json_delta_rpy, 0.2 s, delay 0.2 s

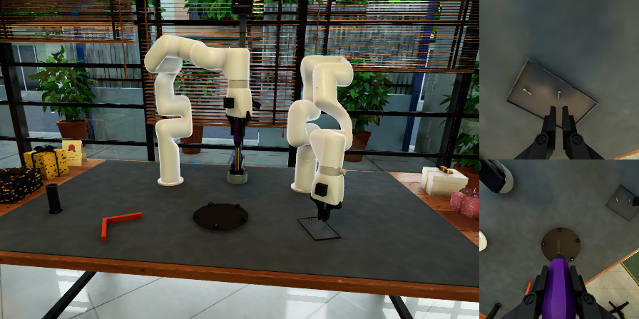R 326 31 328, -1 0 -100, 68 73 0, 29. L 443 349 64, 3 -3 -100, 61 79 -1, 9. Camera 1378 136 528, -95 -9 -29, -10 100 2

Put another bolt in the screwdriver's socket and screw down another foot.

{"right": {"grip": 0.00}, "left": {"position": {"x": -0.1, "y": -0.2, "z": -2.3}, "grip": 0.11}}
